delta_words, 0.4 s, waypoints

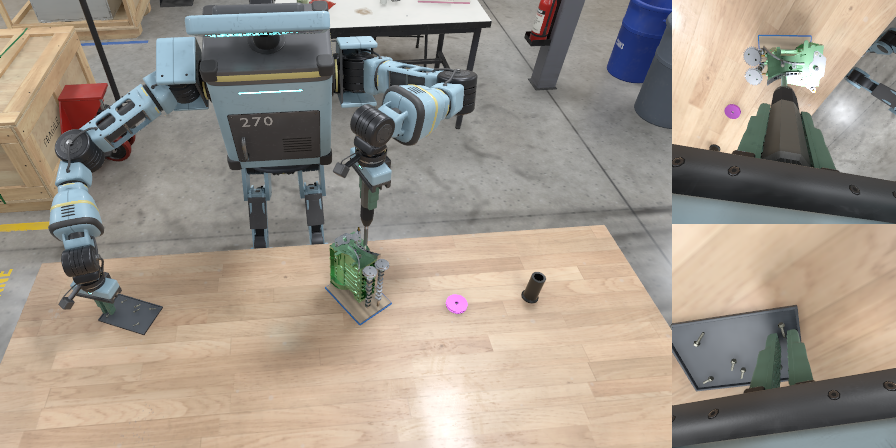R -641 1168 798, 0 100 0, -97 0 24, 9. L 73 814 866, 0 100 0, -42 0 91, 31. Base. Camera 1191, 0 72 69, 100 0 0

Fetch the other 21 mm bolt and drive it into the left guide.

R down 8 near 1 tipaway 0 open 1 L down 1 tipaway 0 close 31 B500500500
